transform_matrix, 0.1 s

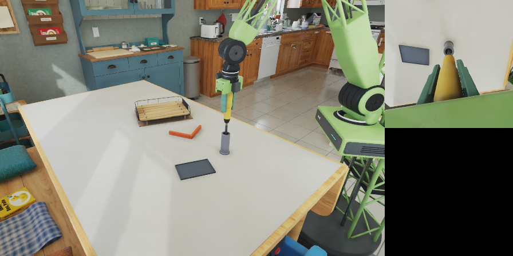R 647 191 210, 1 -1 -100, -63 -77 0, 34. Base. Camera 638 1105 600, 15 -87 -47, -99 -17 -1
matrix: 0.774 -0.634 0.007 0.647 -0.634 -0.774 -0.007 0.191 0.010 0.001 -1.000 0.210; gripper: 0.034
base: 0.000 0.000 0.000

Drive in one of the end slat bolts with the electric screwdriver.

matrix: 0.774 -0.633 0.007 0.646 -0.633 -0.774 -0.006 0.191 0.009 0.000 -1.000 0.237; gripper: 0.000
